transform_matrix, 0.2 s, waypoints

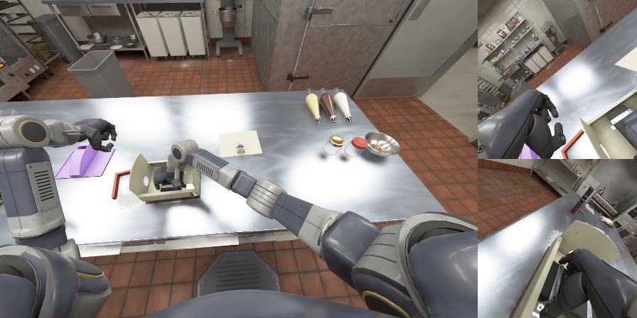R 435 262 56, -2 0 -100, -2 100 0, 66, tips 15 -8 124, 15 101 125, 6 43 74, -10 41 66, -21 39 60. L 504 397 263, 14 0 -99, -99 0 -14, 3, tips 18 -34 106, 18 -60 108, 6 -44 74, -10 -40 66, -21 -39 60. Base. Camera 107 -3 672, 59 -5 -80, -7 -100 0
right matrix: -1.000 -0.023 -0.021 0.435 -0.023 1.000 0.003 0.262 0.021 0.003 -1.000 0.056; gripper: 0.066; thumb: 0.015 -0.008 0.124; index: 0.015 0.101 0.125; middle: 0.006 0.043 0.074; ring: -0.010 0.041 0.066; little: -0.021 0.039 0.060
left matrix: -0.002 -0.990 0.139 0.504 -1.000 0.002 0.000 0.397 0.000 -0.139 -0.990 0.263; gripper: 0.003; thumb: 0.018 -0.034 0.106; index: 0.018 -0.060 0.108; middle: 0.006 -0.044 0.074; ring: -0.010 -0.040 0.066; little: -0.021 -0.039 0.060
base: 0.000 0.000 0.000

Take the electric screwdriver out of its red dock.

right matrix: -1.000 -0.019 -0.023 0.434 -0.019 1.000 -0.003 0.263 0.023 -0.002 -1.000 0.075; gripper: 0.065; middle: 0.006 0.044 0.073
left matrix: -0.002 -0.990 0.139 0.504 -1.000 0.002 0.002 0.397 -0.002 -0.139 -0.990 0.263; thumb: 0.018 -0.035 0.107; index: 0.018 -0.059 0.108; middle: 0.006 -0.044 0.073; ring: -0.010 -0.041 0.065; little: -0.021 -0.039 0.059
